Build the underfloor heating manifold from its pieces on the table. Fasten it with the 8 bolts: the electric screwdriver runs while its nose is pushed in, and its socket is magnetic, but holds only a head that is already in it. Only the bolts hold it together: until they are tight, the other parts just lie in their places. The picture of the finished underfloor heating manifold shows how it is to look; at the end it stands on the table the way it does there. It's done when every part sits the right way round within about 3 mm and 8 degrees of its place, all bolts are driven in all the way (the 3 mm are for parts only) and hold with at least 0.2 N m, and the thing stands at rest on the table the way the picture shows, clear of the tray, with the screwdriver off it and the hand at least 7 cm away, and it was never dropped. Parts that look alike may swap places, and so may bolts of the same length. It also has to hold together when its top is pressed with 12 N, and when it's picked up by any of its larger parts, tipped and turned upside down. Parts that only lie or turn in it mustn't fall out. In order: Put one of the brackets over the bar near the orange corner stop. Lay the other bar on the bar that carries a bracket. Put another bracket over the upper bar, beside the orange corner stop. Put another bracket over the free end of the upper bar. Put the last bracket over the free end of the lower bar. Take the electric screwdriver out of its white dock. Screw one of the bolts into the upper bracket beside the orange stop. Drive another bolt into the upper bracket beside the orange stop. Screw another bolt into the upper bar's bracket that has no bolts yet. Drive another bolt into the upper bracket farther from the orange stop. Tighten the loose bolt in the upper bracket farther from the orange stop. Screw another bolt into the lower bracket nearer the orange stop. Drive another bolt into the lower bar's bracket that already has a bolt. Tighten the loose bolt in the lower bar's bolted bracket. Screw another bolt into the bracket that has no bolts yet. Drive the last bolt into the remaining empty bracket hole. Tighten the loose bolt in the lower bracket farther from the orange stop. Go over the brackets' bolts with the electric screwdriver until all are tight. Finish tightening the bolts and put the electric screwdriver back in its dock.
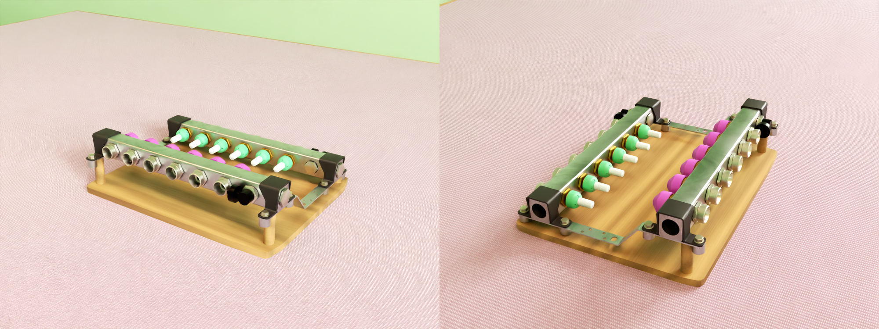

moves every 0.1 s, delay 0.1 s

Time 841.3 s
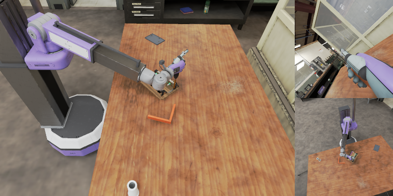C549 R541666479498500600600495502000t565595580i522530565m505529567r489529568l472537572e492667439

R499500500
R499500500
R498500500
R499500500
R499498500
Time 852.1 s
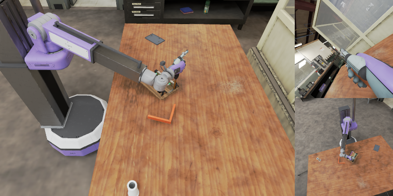C549 R541667479495500600600495505000t565595580i522530565m505529567r489529568l472537572e494668438

R499495500
hold
R499497500
hold
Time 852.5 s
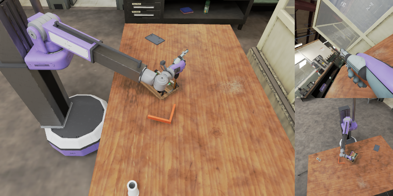C549 R541666479495500600600495505000t565595580i522530565m505529567r489529568l472537572e494667438

R499498500
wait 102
R499497500
R499492500
R498486502
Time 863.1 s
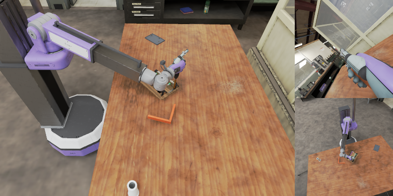C549 R541665479495500600600495505000t565595580i522530565m505529567r489529568l472537572e494666438

R496478507499498500500
R494476516500496500500
R491481532500493500500
R489487546500491499500
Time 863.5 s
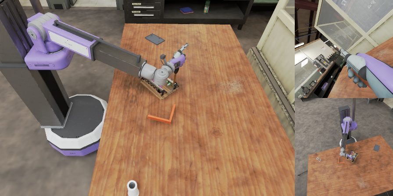C549 R539657485489500599599495511000t565595580i522530565m505529567r489529568l472537572e494659443

R488492553499490499500
R488494555499489500500
R487496556499489500500
R486497556500489500500
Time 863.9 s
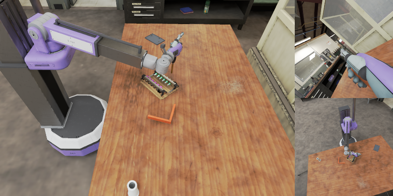C549 R534655508475500597597495525000t565595580i522530565m505529567r489529568l472537572e496657460

R486498556500489500500
R487499555499489500500
R486499556499489499500
R484500556499489499500
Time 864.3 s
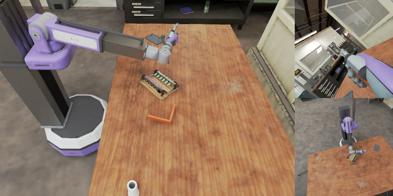C549 R527655531460500592592495540000t565595580i522530565m505529567r489529568l472537572e498657478

R483500554499489500500
R483500553499489500500
R483499553500489499500
R483499553500489499500
